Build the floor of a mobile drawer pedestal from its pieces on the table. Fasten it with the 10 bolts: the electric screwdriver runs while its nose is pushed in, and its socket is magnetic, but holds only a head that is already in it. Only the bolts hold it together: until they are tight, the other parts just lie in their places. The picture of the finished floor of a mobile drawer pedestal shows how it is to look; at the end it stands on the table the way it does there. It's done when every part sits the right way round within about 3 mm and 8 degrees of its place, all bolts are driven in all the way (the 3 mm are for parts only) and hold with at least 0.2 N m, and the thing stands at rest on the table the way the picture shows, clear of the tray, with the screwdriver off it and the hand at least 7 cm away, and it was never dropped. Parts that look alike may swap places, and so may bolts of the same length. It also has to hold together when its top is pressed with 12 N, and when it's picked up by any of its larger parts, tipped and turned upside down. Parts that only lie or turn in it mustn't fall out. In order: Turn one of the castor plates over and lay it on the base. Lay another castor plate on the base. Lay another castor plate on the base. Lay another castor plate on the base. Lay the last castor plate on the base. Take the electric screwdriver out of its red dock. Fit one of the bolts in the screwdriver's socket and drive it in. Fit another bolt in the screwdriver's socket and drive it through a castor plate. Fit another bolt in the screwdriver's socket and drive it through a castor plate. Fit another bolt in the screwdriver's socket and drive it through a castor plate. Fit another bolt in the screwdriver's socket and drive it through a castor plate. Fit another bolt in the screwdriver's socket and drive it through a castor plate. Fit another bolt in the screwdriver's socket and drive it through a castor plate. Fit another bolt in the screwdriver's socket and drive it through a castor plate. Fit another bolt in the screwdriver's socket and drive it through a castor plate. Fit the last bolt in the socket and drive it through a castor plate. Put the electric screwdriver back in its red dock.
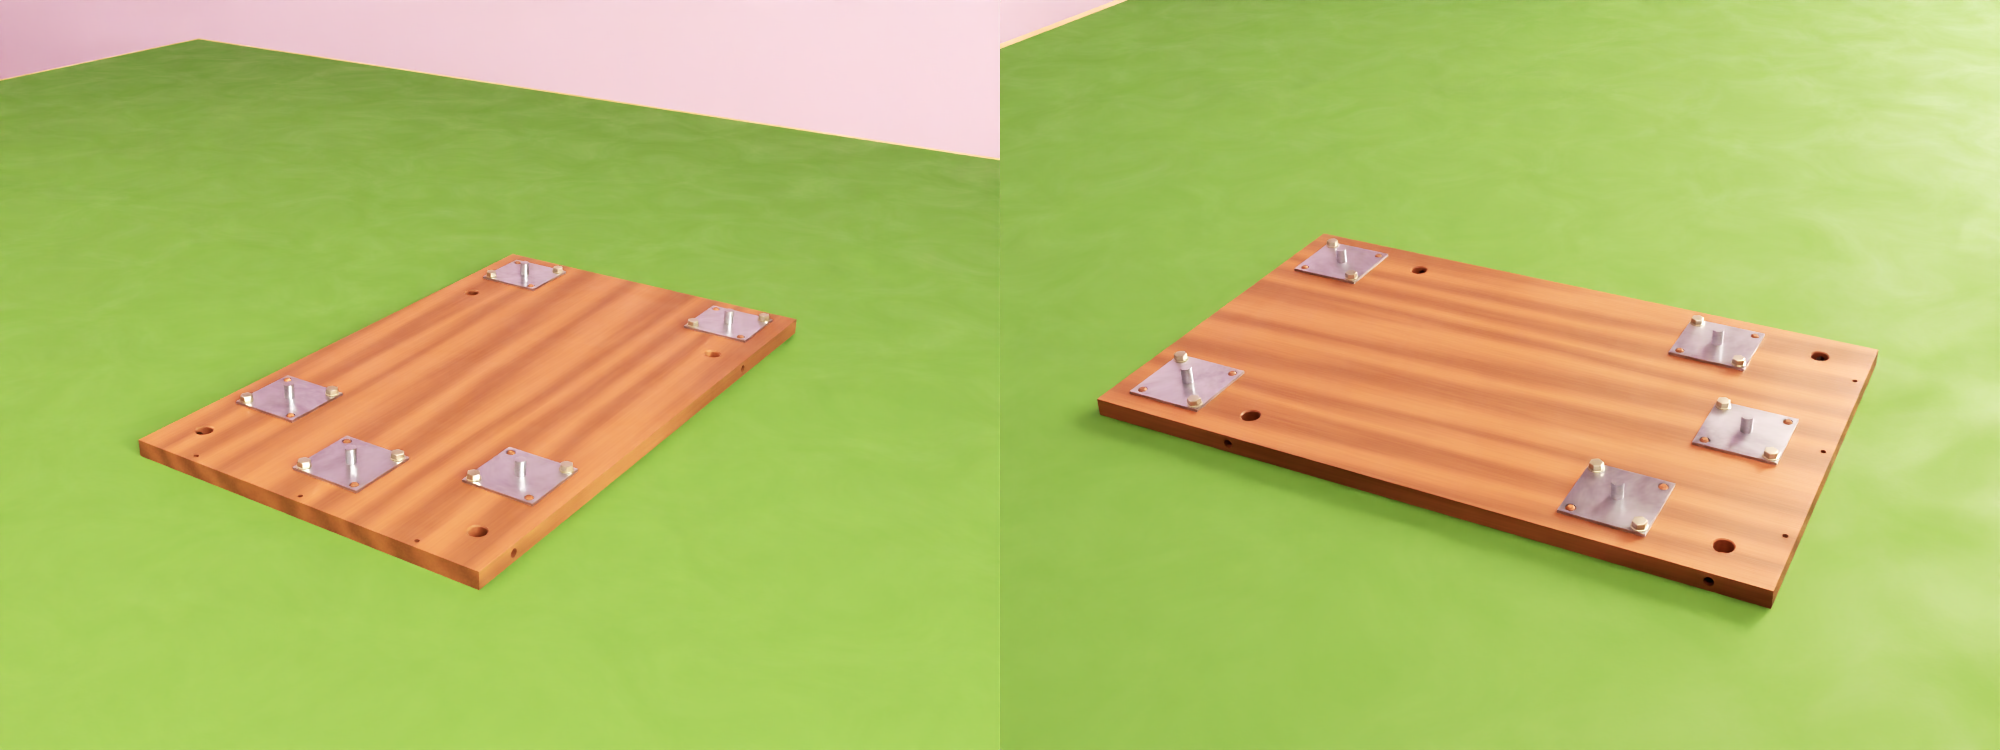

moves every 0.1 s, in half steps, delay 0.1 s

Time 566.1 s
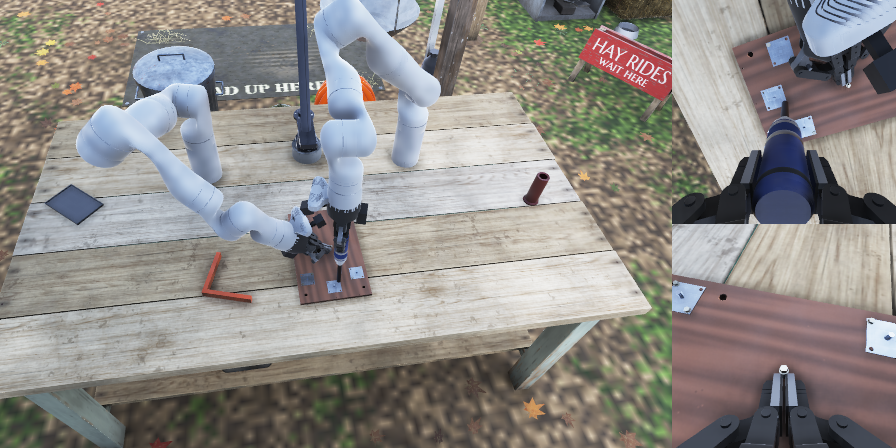C552 R504767439565570528539500408002e397654423 L513725415501600499515501599034e510629493

hold
hold
R500508500500500500500
hold
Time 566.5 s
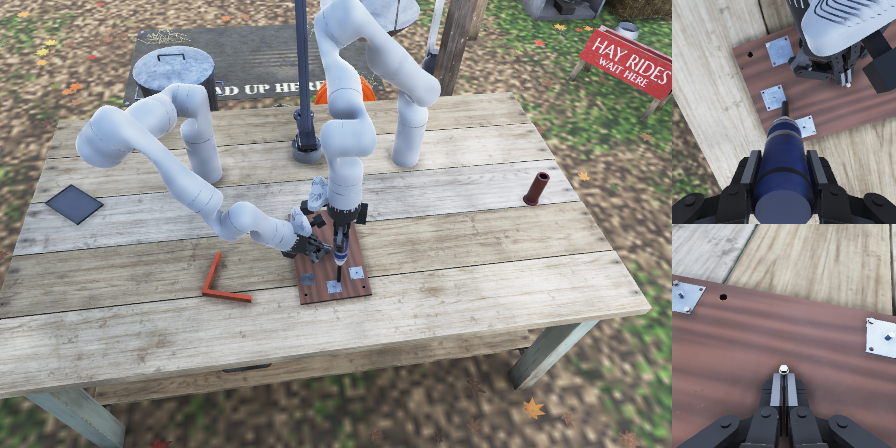C552 R504767439566570528540500408002e397654423 L513725415501600499515501599034e510629493

hold
hold
hold
hold
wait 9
